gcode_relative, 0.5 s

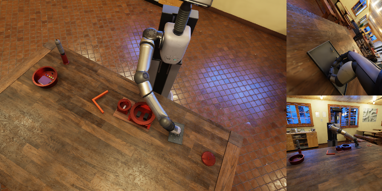R 512 108 1, -1 -1 -100, 2 100 -1, 2, tips 15 28 91, 15 50 91, 5 36 62, -8 34 56. Base. Camera 982 -152 1168, -52 1 -85, -14 98 10

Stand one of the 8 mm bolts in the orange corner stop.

G91 G1 X-0.2 Y0.2 Z-1.0 A0.5 B-0.1 C0.0 S0.5
M100 (thumb) 1.6 5.5 -1.6
M100 (index) 1.5 -6.0 -2.1
M100 (middle) 0.0 0.0 -3.2
M100 (ring) 0.0 0.0 -3.1
